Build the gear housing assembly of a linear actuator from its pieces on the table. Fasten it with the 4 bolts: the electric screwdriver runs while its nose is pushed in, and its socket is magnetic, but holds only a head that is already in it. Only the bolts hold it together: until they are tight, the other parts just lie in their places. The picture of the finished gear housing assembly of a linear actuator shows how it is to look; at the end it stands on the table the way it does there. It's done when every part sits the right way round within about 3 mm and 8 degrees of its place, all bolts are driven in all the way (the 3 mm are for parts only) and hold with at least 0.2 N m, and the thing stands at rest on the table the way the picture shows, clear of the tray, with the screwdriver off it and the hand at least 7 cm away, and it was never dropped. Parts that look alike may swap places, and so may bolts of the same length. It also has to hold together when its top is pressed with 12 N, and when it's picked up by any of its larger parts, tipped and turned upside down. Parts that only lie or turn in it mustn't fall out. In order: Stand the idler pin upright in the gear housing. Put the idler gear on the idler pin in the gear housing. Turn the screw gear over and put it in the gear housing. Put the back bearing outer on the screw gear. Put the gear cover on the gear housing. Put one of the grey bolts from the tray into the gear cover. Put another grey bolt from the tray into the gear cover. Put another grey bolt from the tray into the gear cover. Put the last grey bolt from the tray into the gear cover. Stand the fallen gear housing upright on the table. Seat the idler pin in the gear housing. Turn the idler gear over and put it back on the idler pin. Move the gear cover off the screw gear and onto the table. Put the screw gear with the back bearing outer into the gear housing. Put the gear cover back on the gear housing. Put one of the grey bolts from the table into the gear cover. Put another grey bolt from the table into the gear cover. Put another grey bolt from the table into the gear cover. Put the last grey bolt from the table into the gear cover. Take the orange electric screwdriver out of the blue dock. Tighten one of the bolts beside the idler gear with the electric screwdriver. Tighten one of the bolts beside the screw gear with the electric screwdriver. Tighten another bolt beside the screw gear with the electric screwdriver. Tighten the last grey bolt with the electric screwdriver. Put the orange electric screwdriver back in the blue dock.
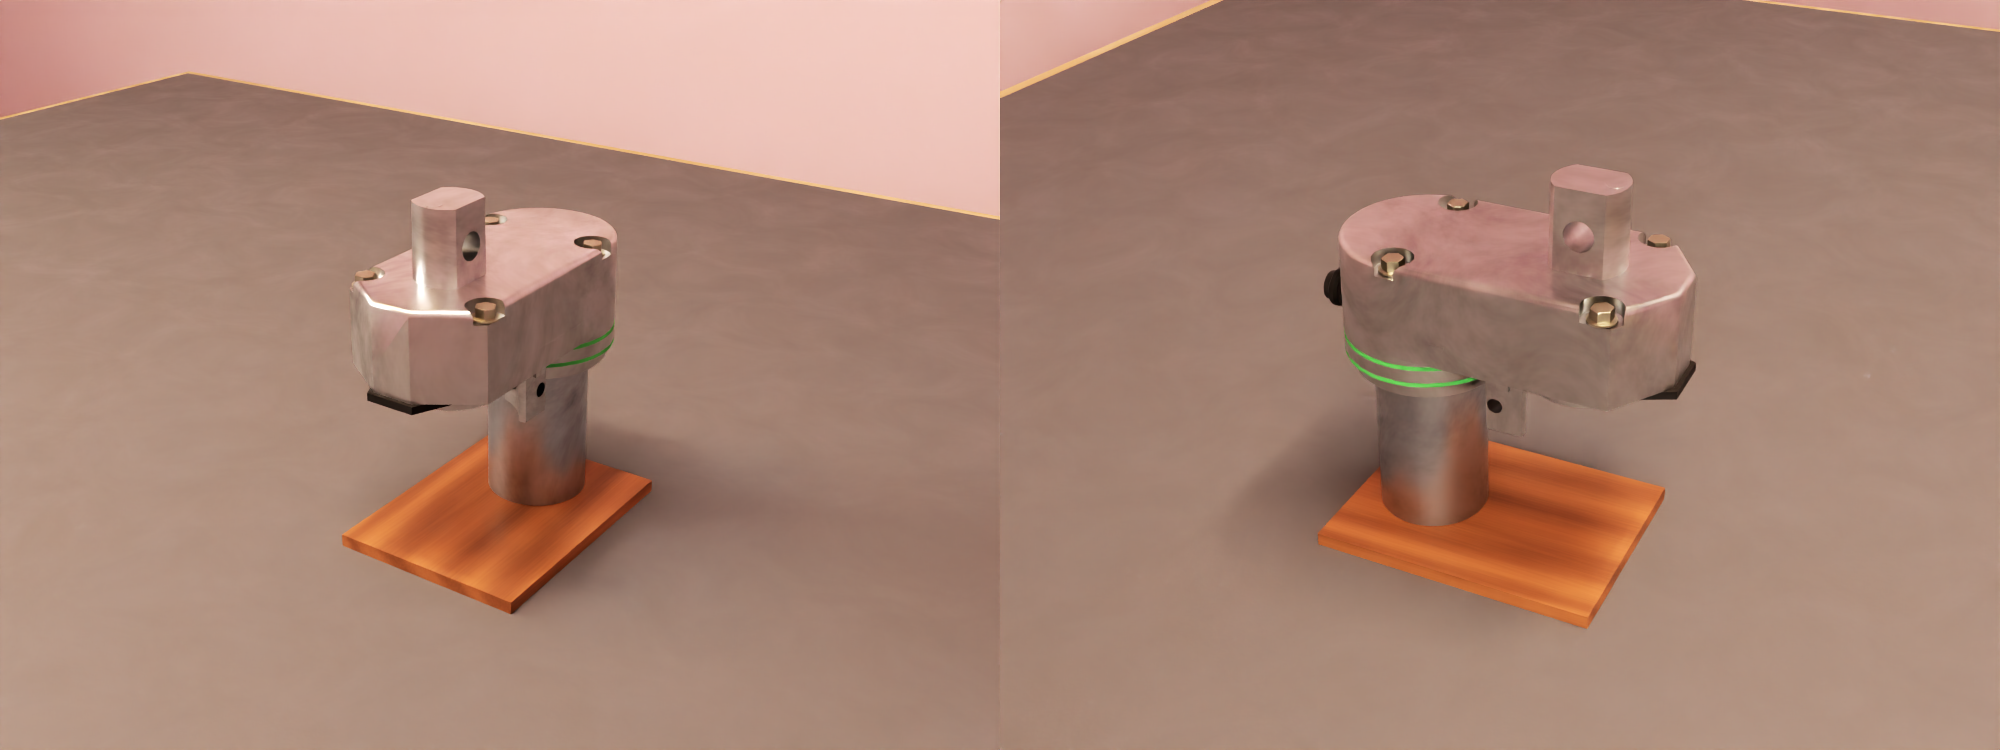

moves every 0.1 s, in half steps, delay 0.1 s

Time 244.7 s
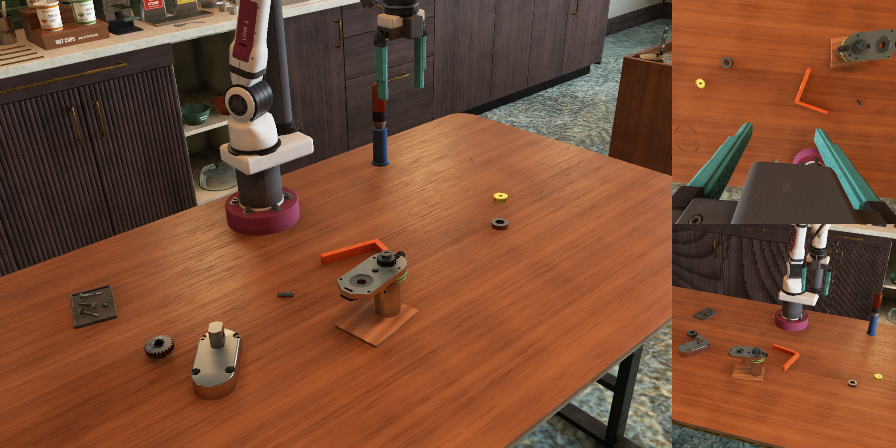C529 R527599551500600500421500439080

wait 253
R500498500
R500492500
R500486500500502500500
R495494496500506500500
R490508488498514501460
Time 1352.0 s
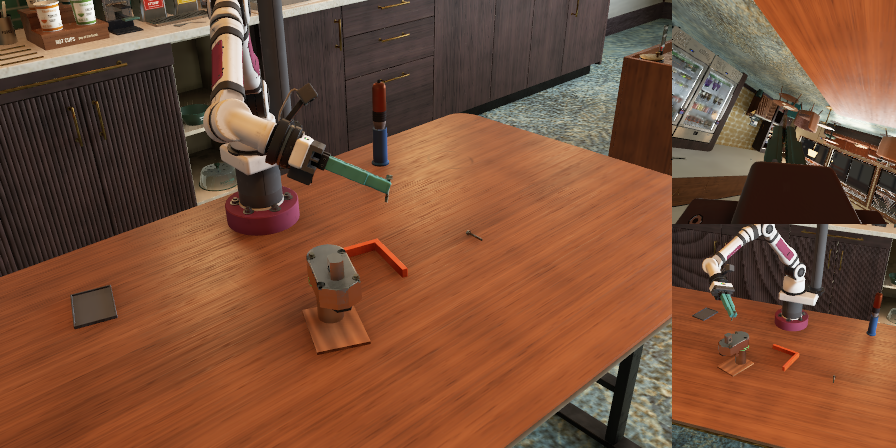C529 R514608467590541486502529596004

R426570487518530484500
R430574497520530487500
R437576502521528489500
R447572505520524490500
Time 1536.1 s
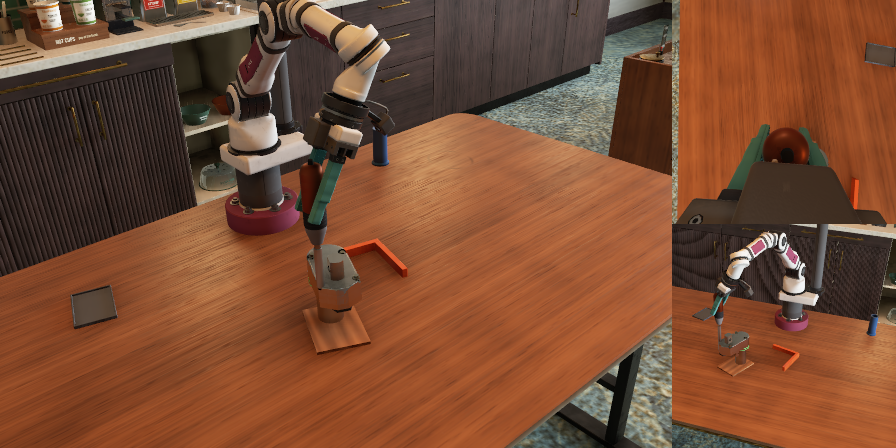C529 R484617466462591481454500589036

R500506500
hold
hold
hold
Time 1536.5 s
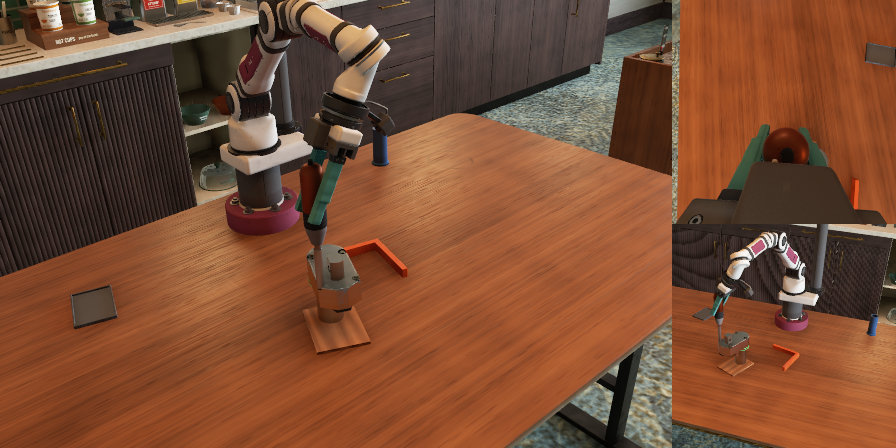C529 R484617466462591481454500589036

R500506500
hold
R498506501
hold
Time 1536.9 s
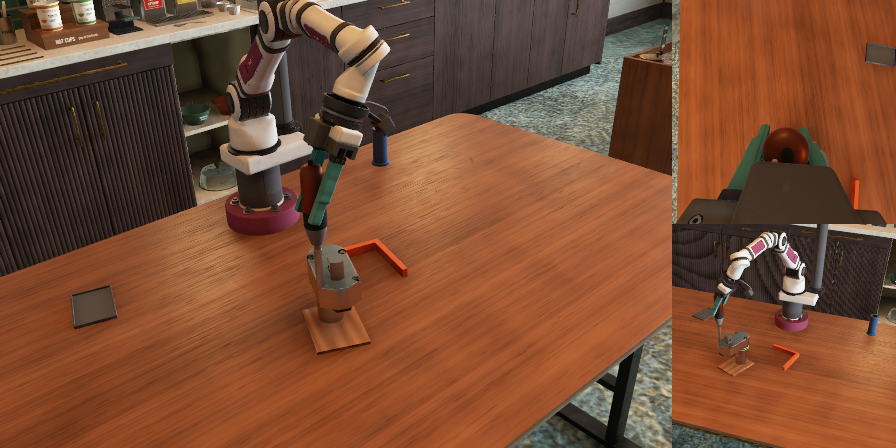C529 R484617466462591481454500589036

R497506499
R499506498
R499508498
hold
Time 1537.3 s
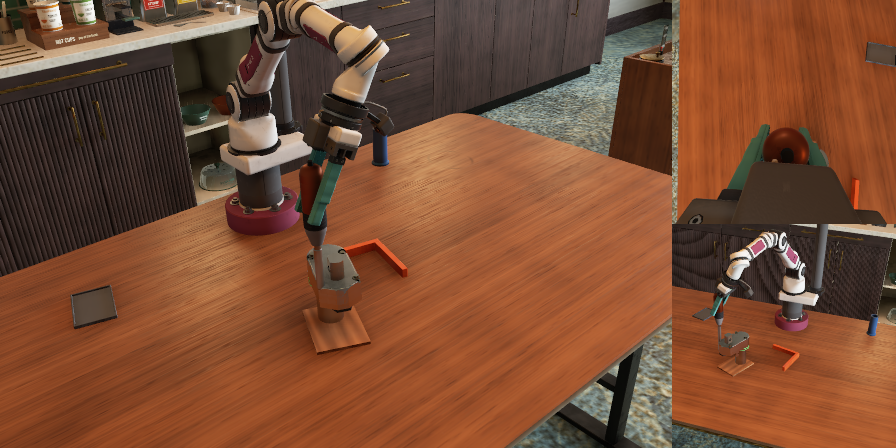C529 R484617466462591481454500589036

hold
hold
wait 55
R500496500
R498484501
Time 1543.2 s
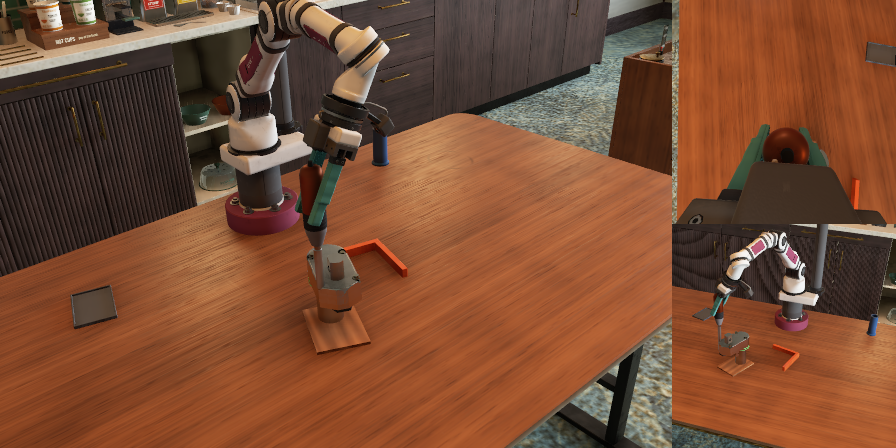C529 R484617466462591481454500589036

R501462502497500499500
R506432501493500497500
R512414504490500495500
R518410505487500494500
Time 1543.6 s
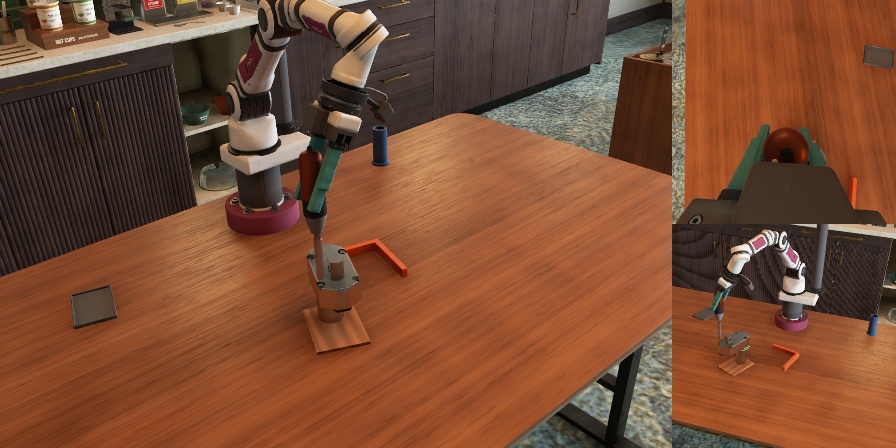C529 R484612466463591480454501589036

R522420510487500494500
R526440512490500495500
R531468511
R534496509500500500500
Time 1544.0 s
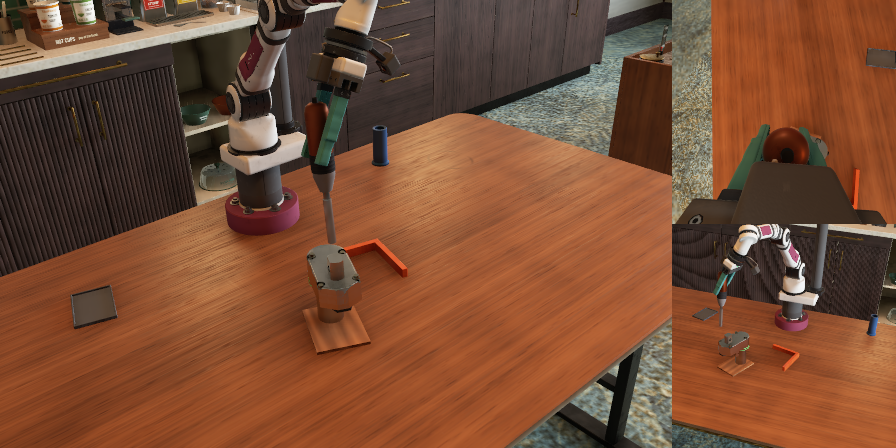C529 R488594468467590471454512588036

R535530507507500503500
R534558505513500506500
R527568502514500508500
R520566502511500507500
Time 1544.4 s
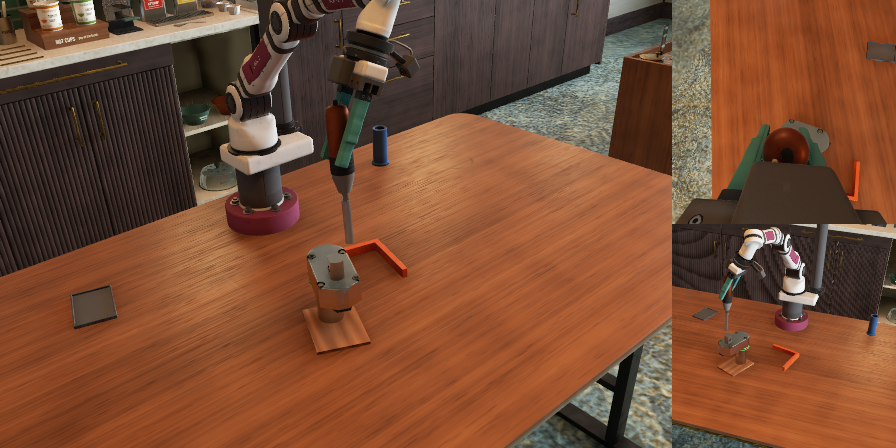C529 R496599469465590475454507589036

R513550501508500505500
R506530501
R503512501
R500502500502498499500
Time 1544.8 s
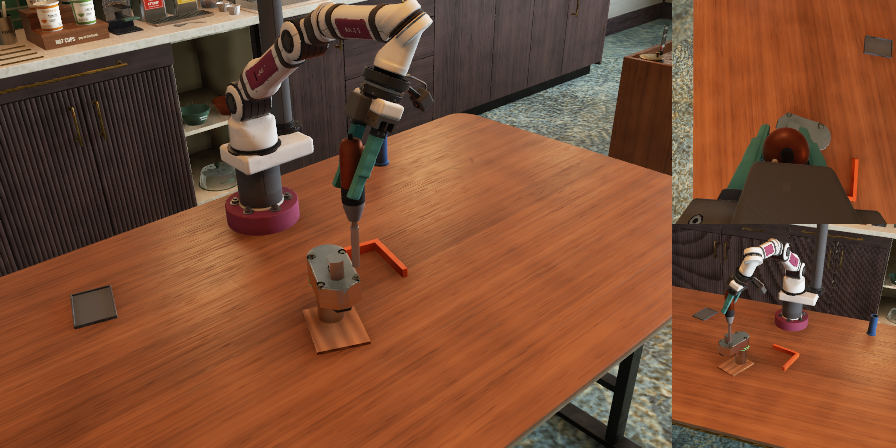C529 R498610469462590480454500589036

hold
R500498500500500500500
hold
hold
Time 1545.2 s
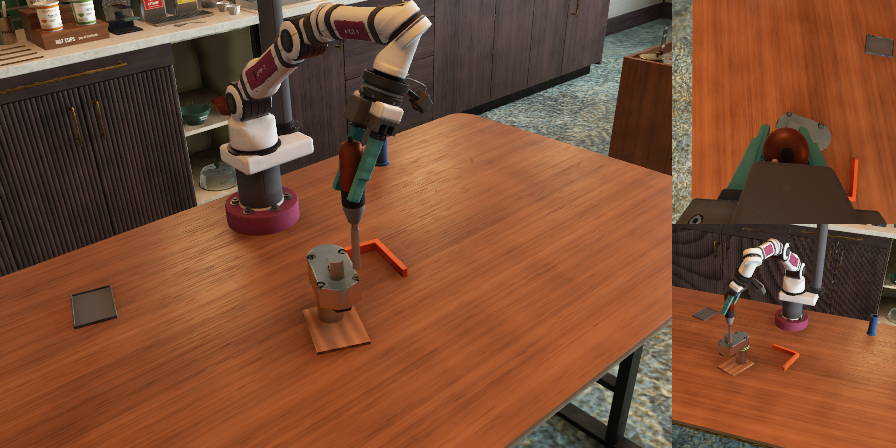C529 R498610469462591481454500589036

hold
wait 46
R498500501
R498502501
R497506499
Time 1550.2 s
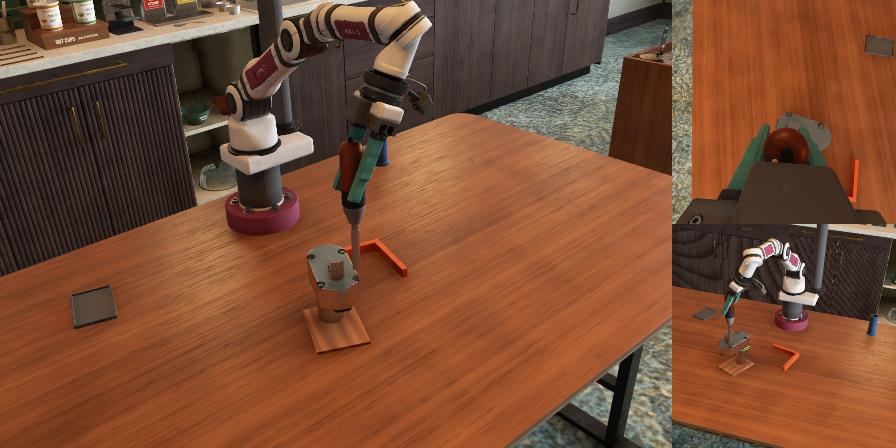C529 R498610469462590481454500589036

R499508498
R500508500
R500508500
R499506503
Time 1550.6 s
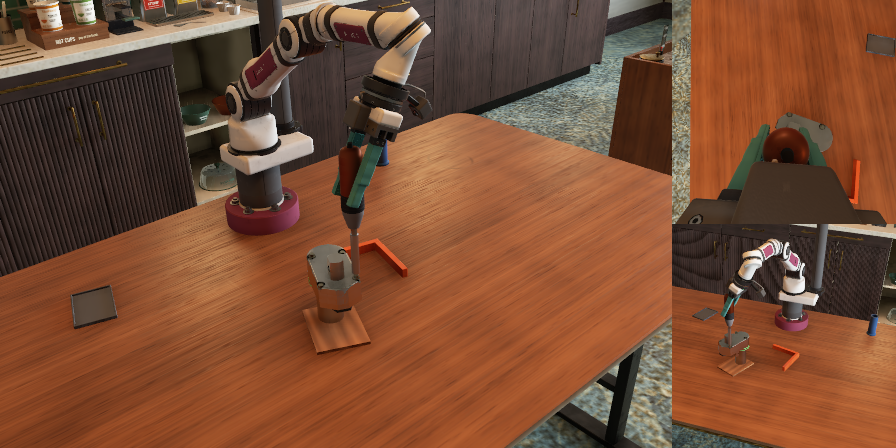C529 R498612469462590481454500589036

R499504503
R501502502
R501504502
R501504502
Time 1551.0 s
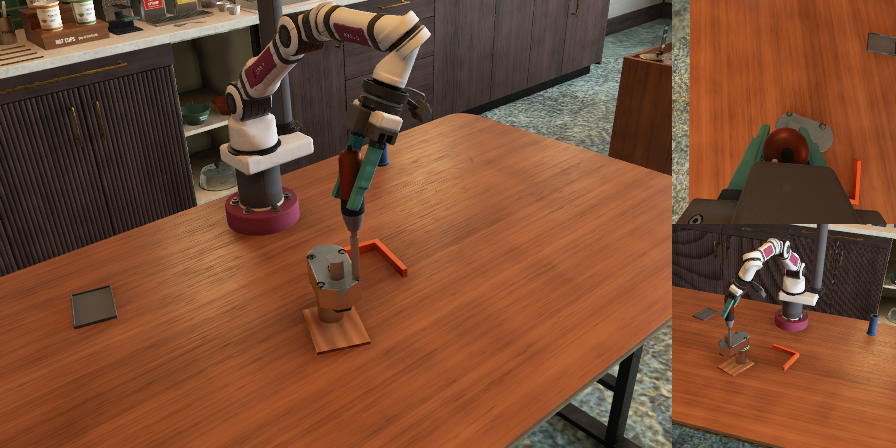C529 R498614469462590480454500589036

R503506501
R503508501
R501508502
R500508500
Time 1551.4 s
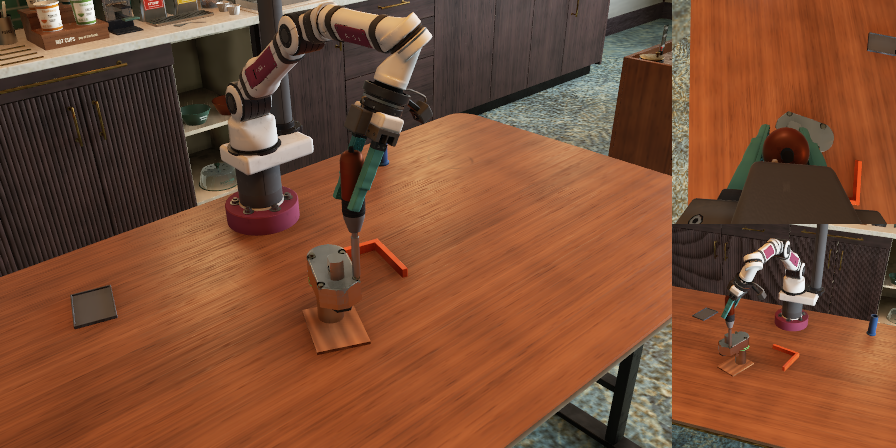C529 R498614469462590480454500589036

R500508500
hold
R499508503
R500508500
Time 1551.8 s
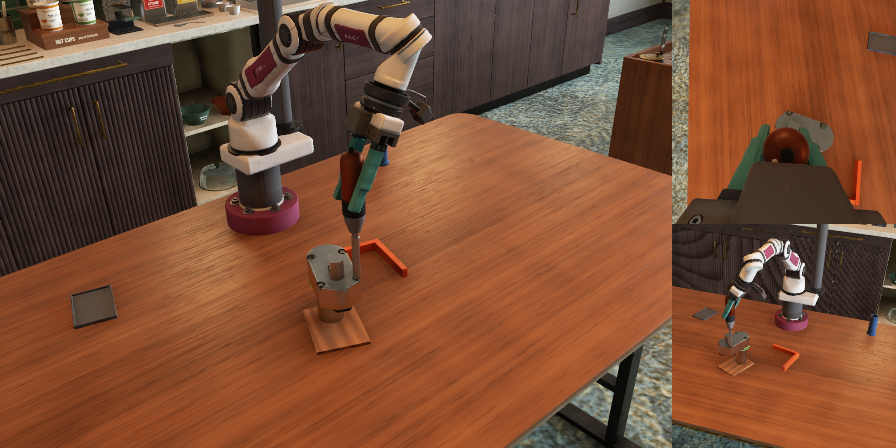C529 R499615469462590480454500589036

R499506498
hold
hold
hold
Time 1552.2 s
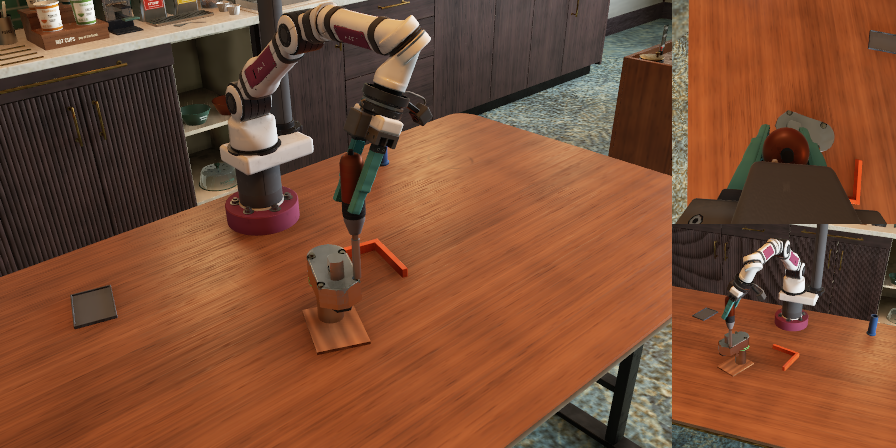C529 R498615469462591481454500589036

R500506500
hold
hold
R500506500
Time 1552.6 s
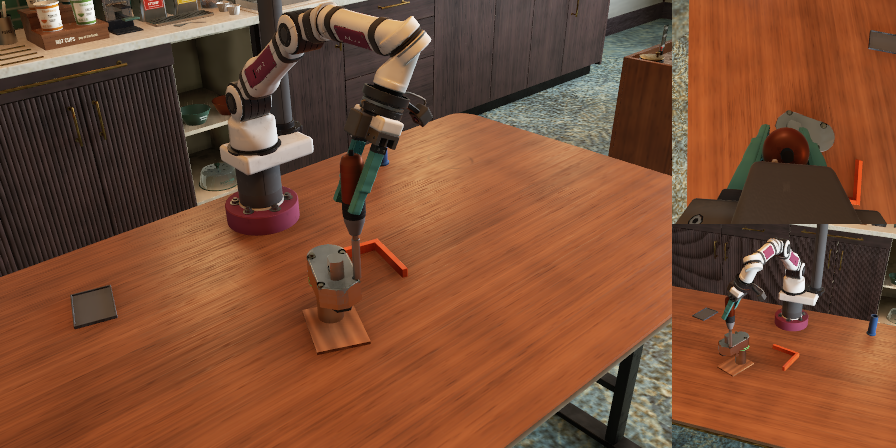C529 R498616469462591480454500589036

hold
hold
hold
R499506498
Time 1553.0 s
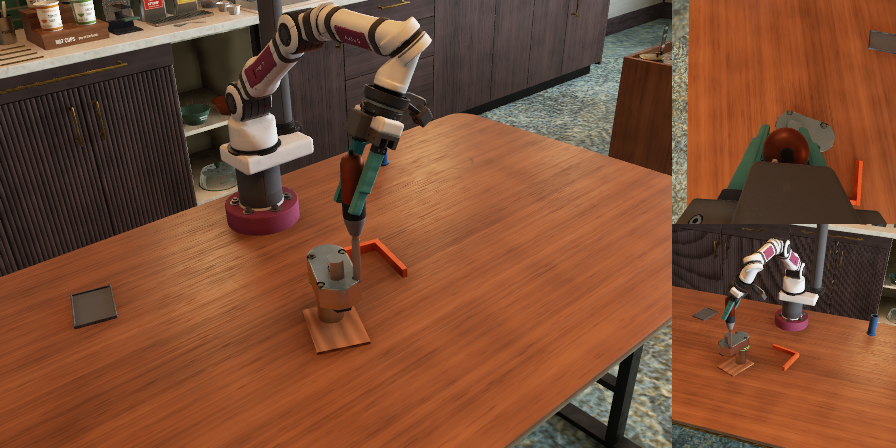C529 R499616469462590480454500589036

hold
hold
R500506500
hold
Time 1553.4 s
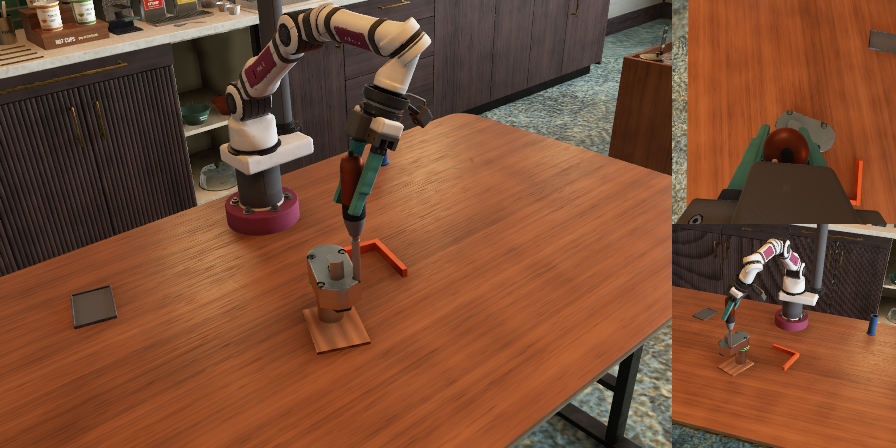C529 R498616469462591481454500589036

hold
R499506498
hold
hold
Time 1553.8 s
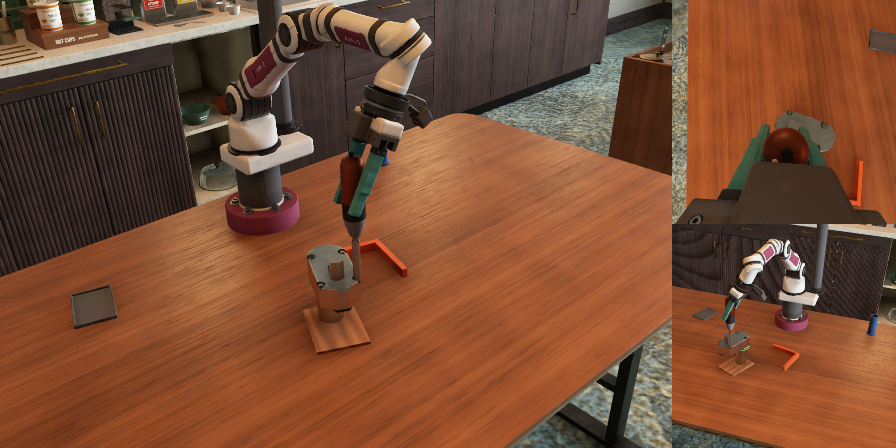C529 R498616469462591481454500589036

hold
hold
hold
R499506498
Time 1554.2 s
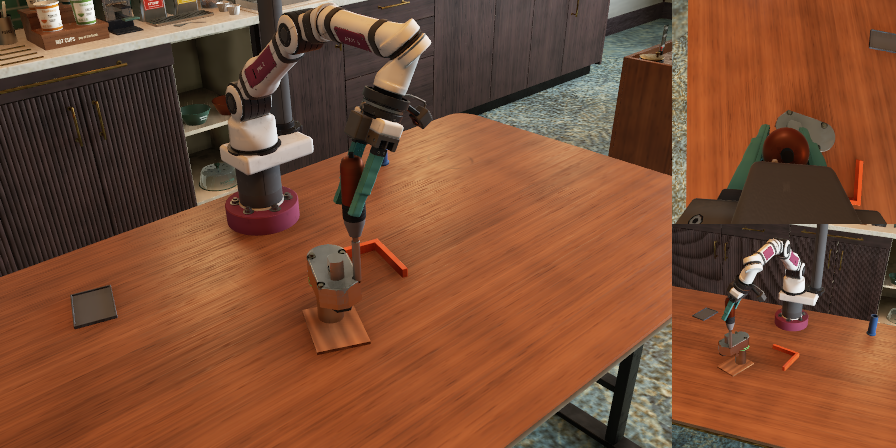C529 R498616469462591481454500589036

hold
R500506500
R500506500
hold
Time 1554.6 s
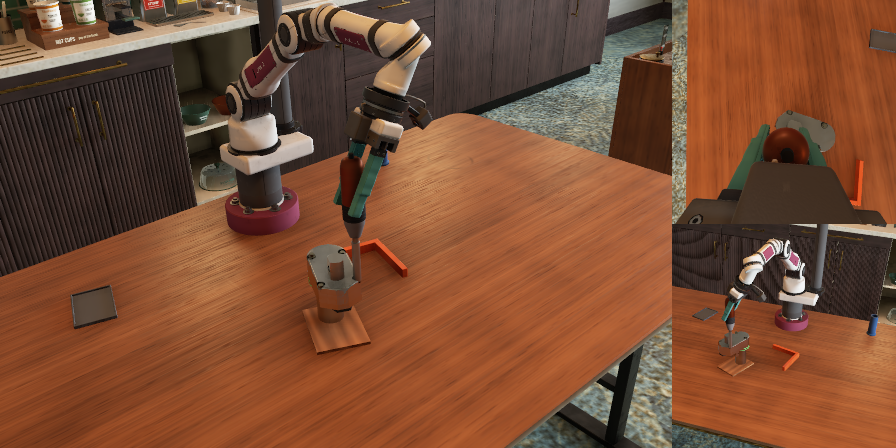C529 R498617469462591481454500589036

hold
R499506498
hold
hold
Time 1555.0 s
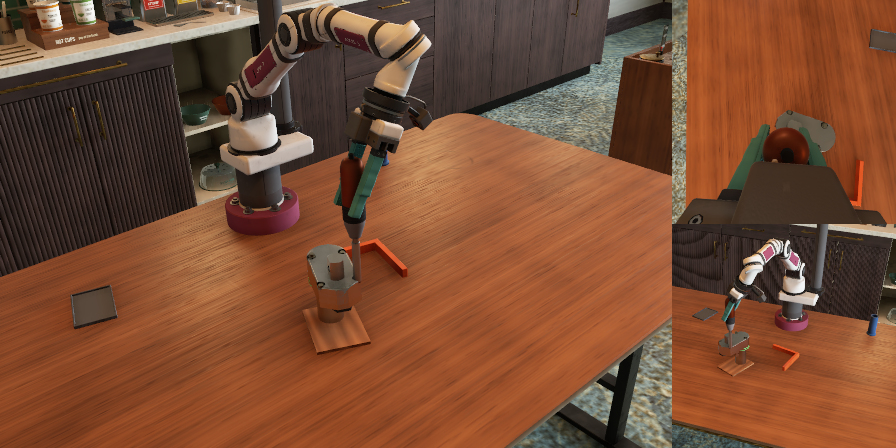C529 R498617469462591481454500589036

hold
R500506500
hold
hold
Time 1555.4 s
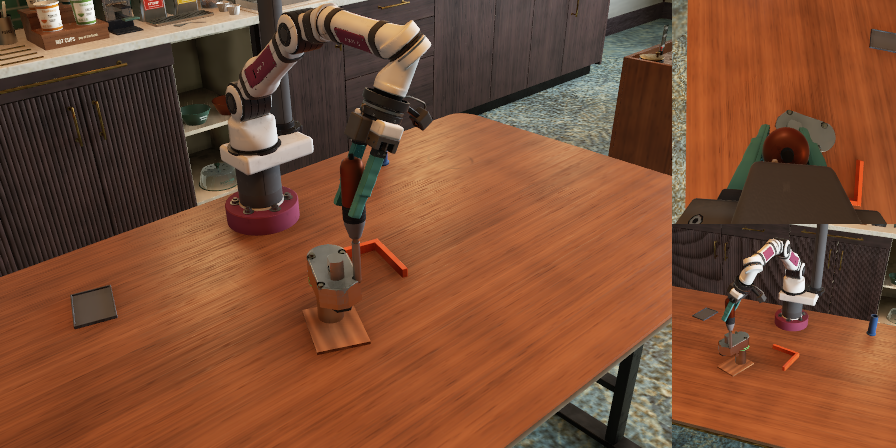C529 R499617469462591480454500589036

R499506498
hold
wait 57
R500494500
R500480500
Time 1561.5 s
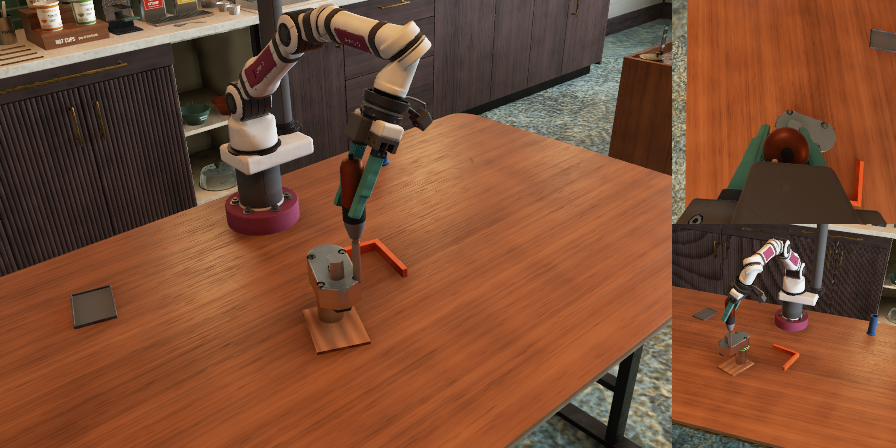C529 R498617469462591481454500589036

R497456502497500499500
R490428504493500497500
R482412509490500495500
R473406517487500491500
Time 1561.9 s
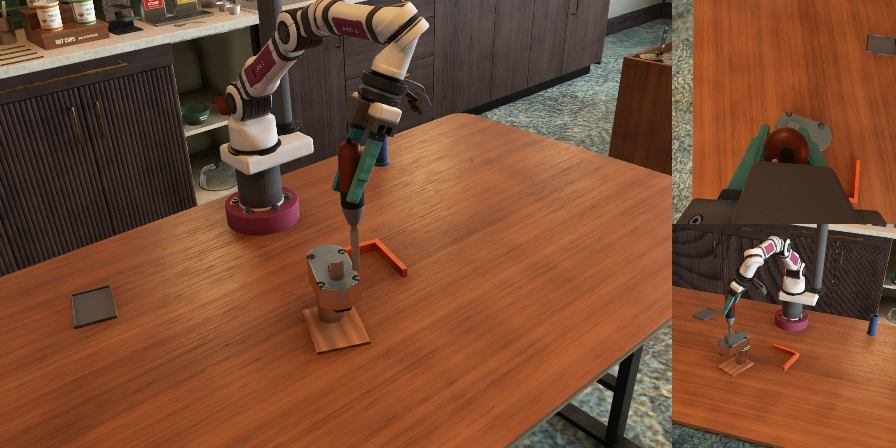C529 R498609470463590478453502588036

R463420528489500493500
R457442537491500496500
R454474540
R454502543
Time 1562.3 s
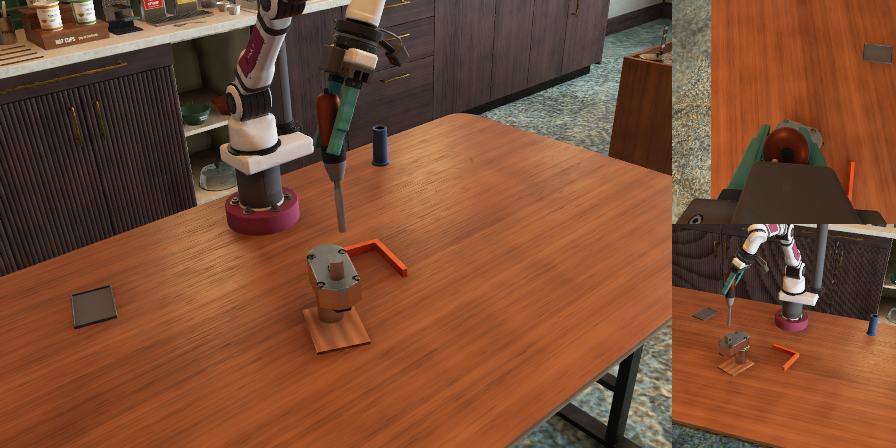C529 R492594474467590471453511588036

R458536543507502503500
R463562539513502506500
R471570532517502508500
R479562523516500507500
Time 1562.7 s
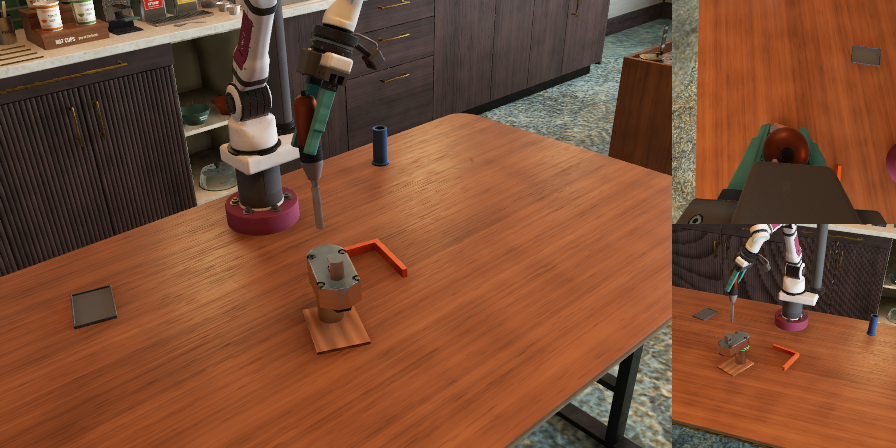C529 R482599483466590473454508588036

R490544514510500505500
R495528508
R498512504
hold
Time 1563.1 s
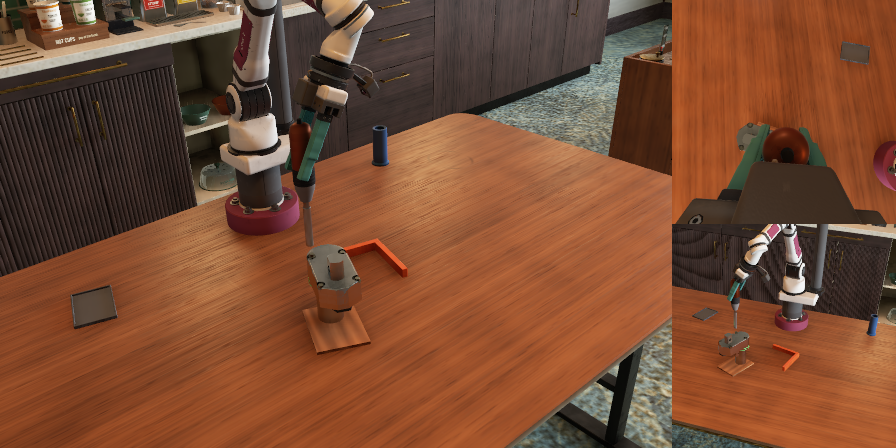C529 R479609486462590480454500589036

hold
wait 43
R503500501
R503502501
R504504502
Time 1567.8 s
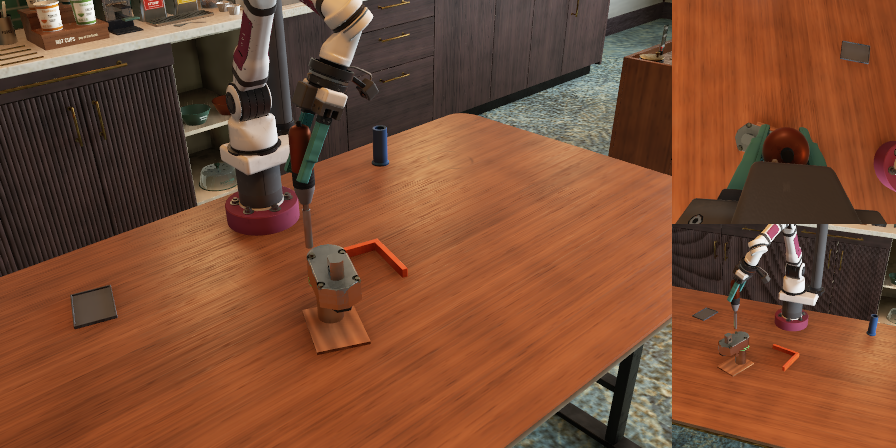C529 R479610487462590480454500589036

R503506501
R501510502
R500510500
R500508500
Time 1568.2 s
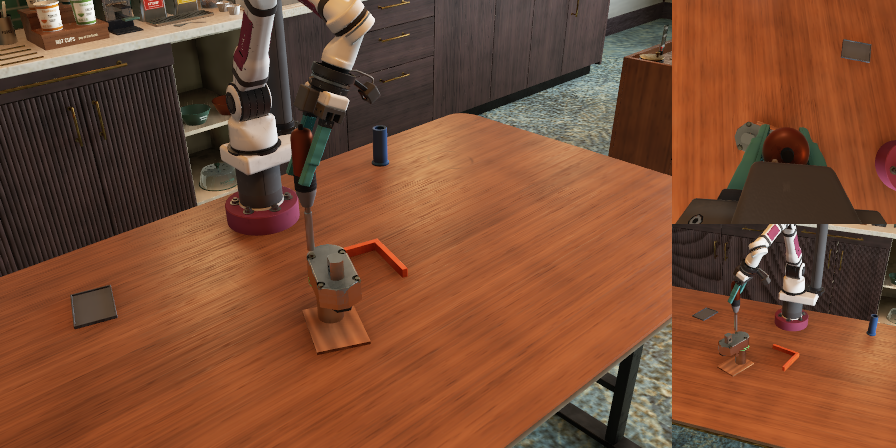C529 R479612487462590480454500589036

R500506500
R500504500
R500504500
R501504502
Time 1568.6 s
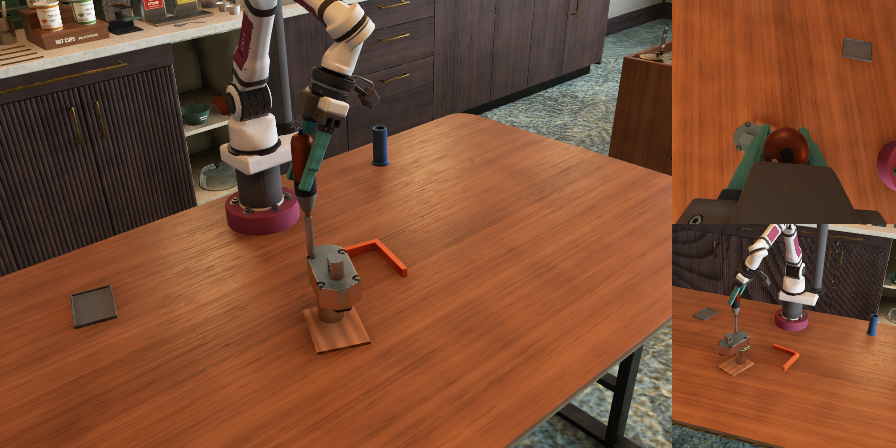C529 R479613487462590480454500589036

R498506501
R498506501
R498506501
R500508500
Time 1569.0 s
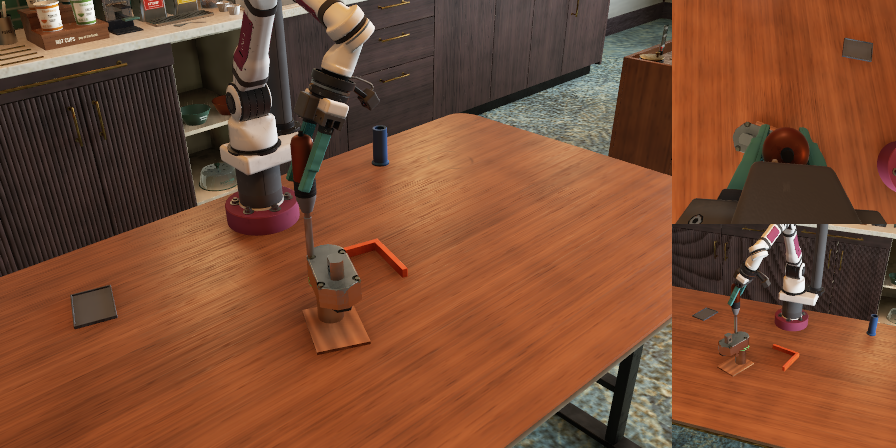C529 R479614487462590480454500589036

R500508500
R500508500
hold
R500506500
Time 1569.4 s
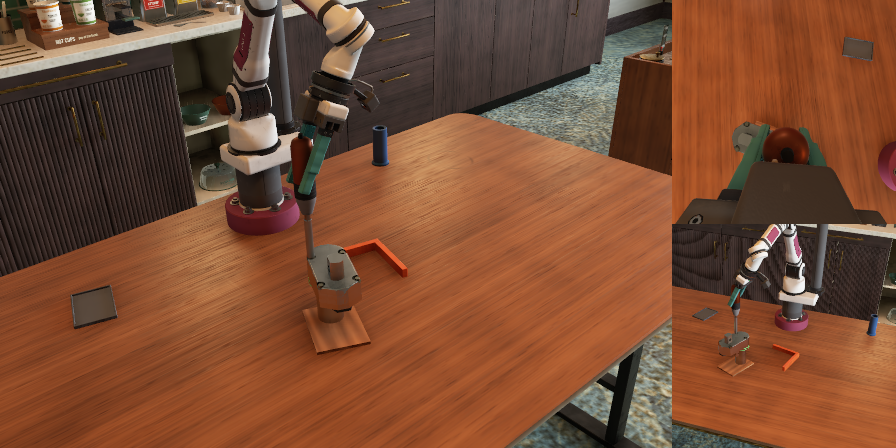C529 R479615487462590480454500589036

hold
hold
R500504500
hold
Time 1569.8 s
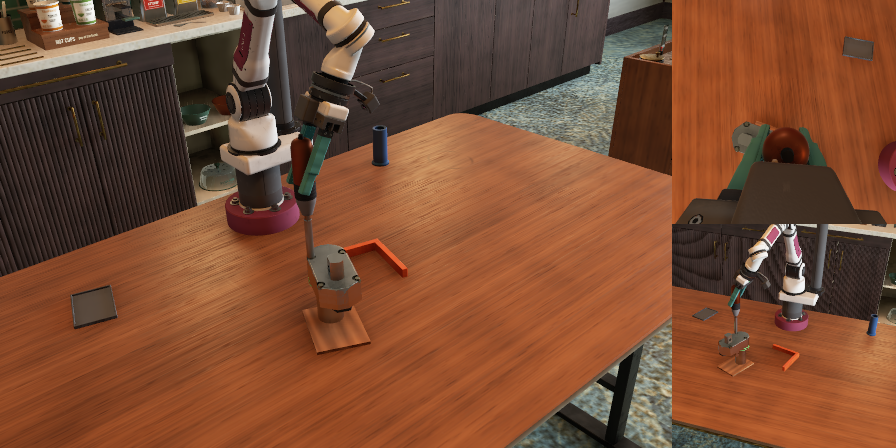C529 R479615487462590480454500589036

R500506500
hold
hold
hold
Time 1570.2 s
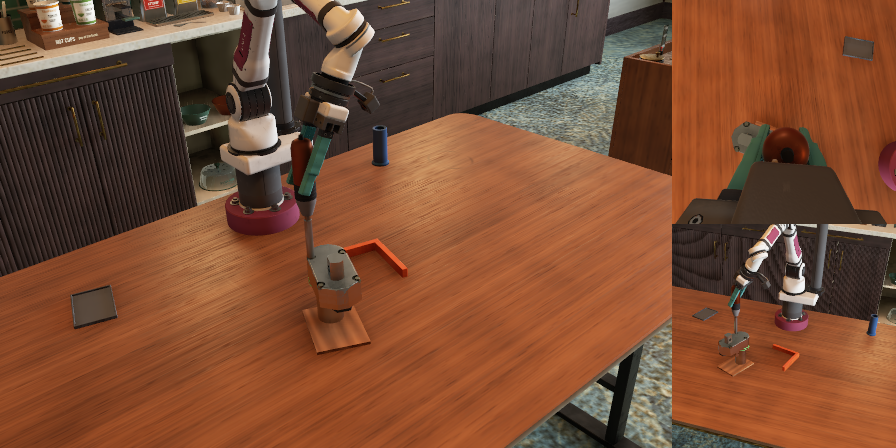C529 R479615487462590480454500589036

hold
R500506500
hold
R500506500
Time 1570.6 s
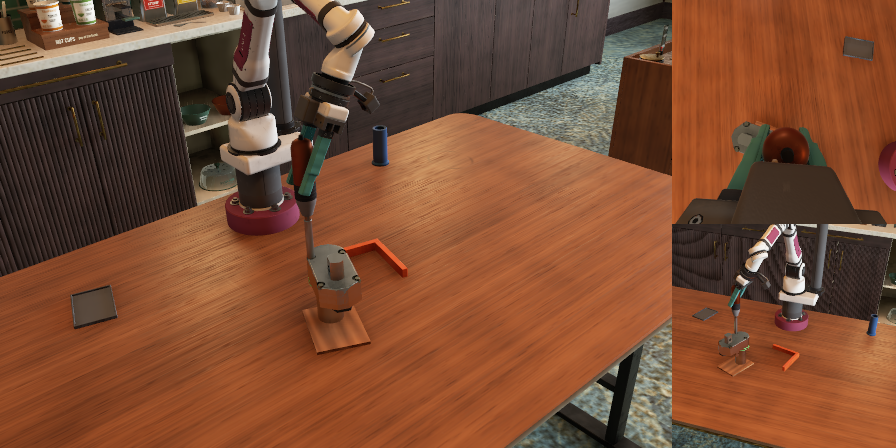C529 R479616487462590480454500589036

hold
R500506500
hold
R500506500
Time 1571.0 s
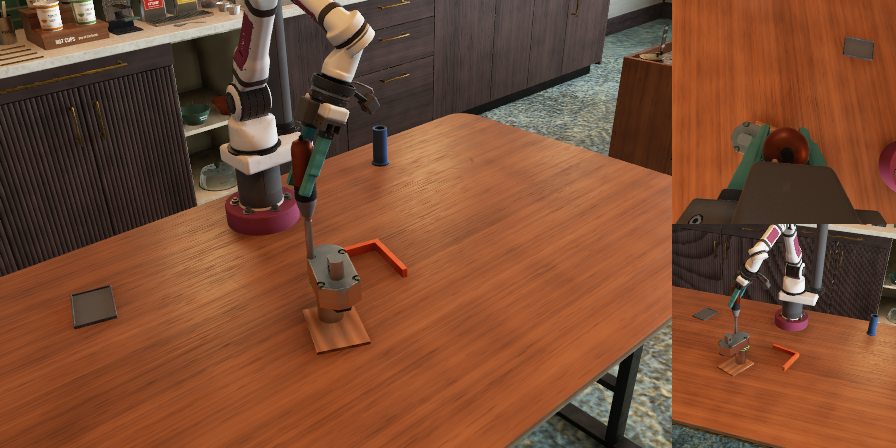C529 R479616487462590480454500589036

hold
hold
R500506500
hold
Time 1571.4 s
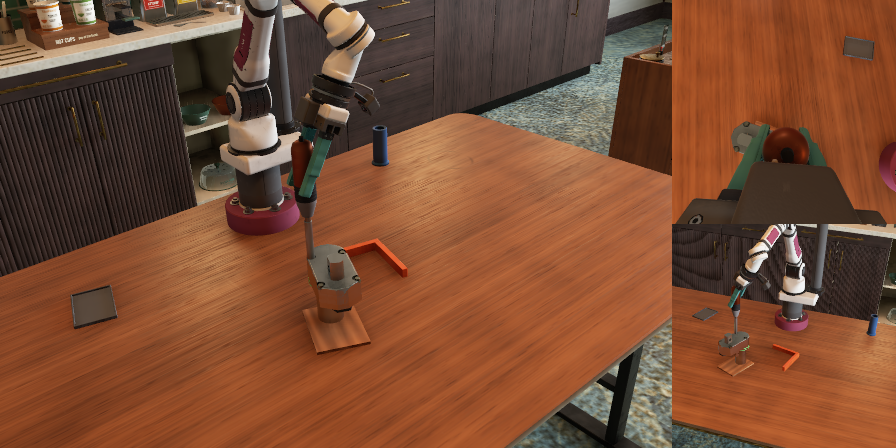C529 R479616487462590480454500589036

hold
R500506500
hold
hold
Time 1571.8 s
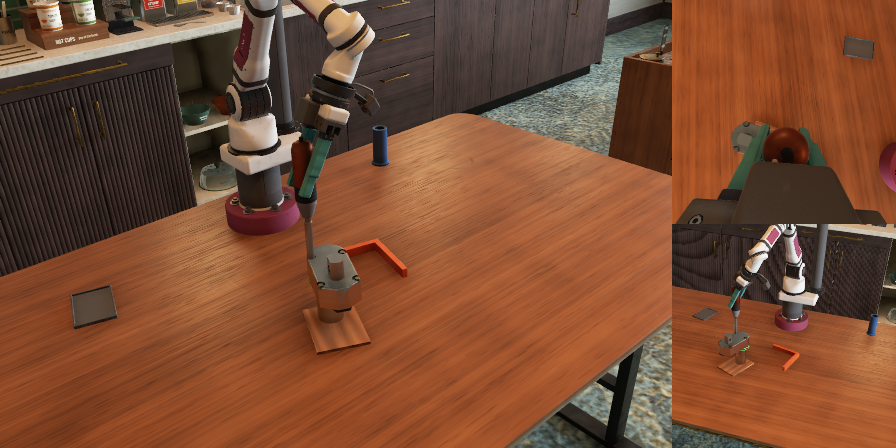C529 R479616487462590480454500589036

R500506500
hold
R500506500
hold
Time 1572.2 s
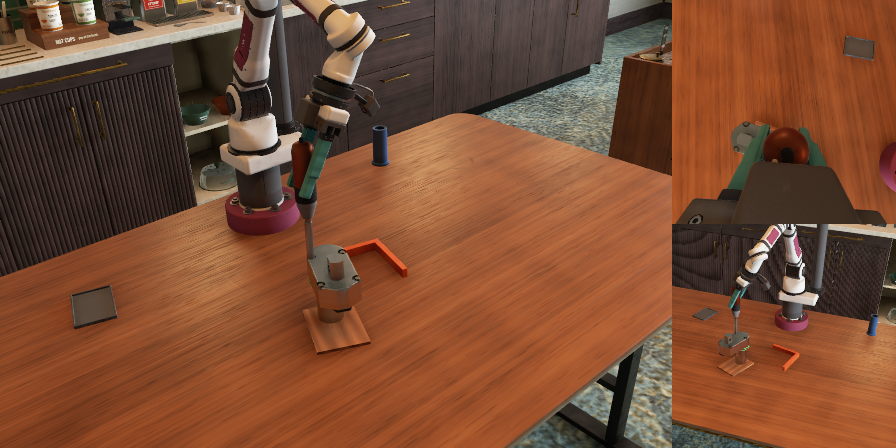C529 R479617487462590480454500589036

R498506501
hold
hold
R500506500
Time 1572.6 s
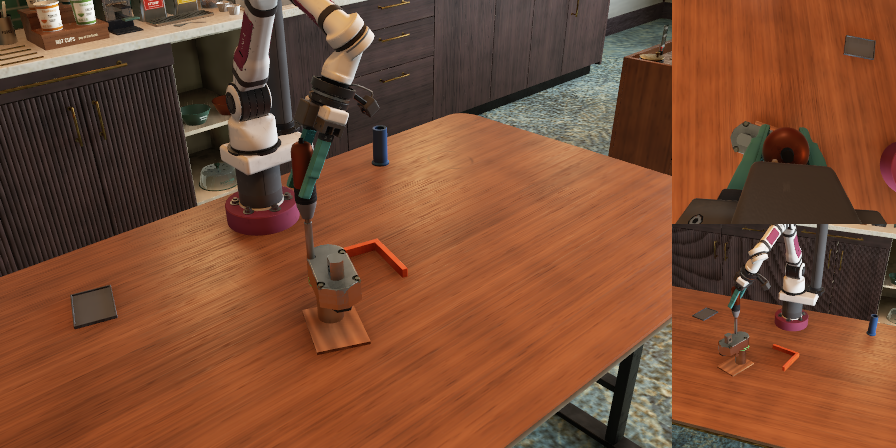C529 R479617487462590480454500589036

hold
R500506500
R500506500
hold
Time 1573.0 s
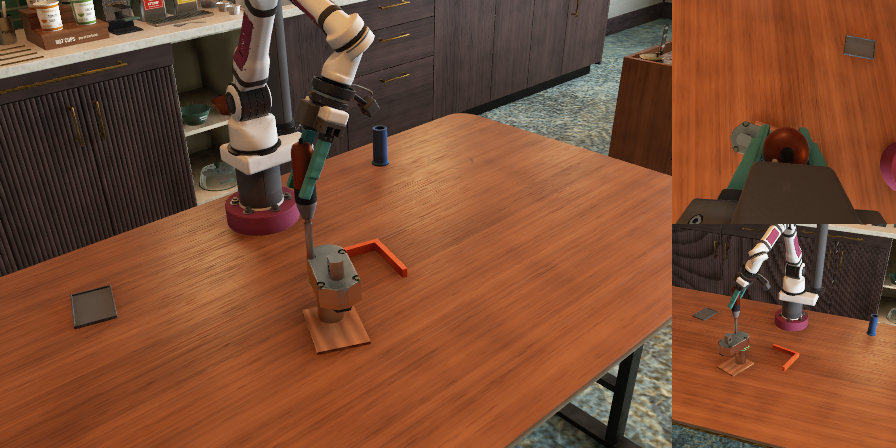C529 R479617487462590480454500589036

R500506500
hold
hold
R500506500
